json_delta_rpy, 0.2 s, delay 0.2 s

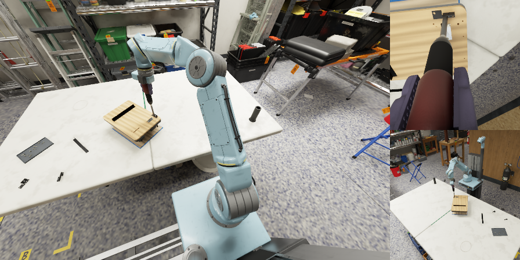R 620 184 275, -9 9 -99, -73 -69 1, 34. Base. Camera 12 160 672, 58 -21 -78, -34 -94 0

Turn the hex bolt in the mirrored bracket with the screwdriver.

{"arm": {"grip": 0.33}}
